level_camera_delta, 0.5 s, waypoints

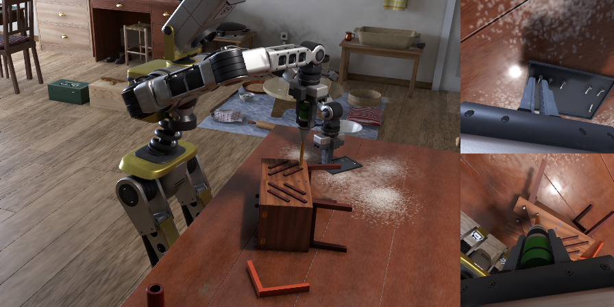R 237 576 1511, 0 100 0, 63 0 -78, 37. L 383 867 1837, 0 100 0, 87 0 49, 9. Base. Camera 885, 1 41 91, 100 -2 0

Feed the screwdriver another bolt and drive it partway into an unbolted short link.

R500499500500500500463 L500502500500500500501
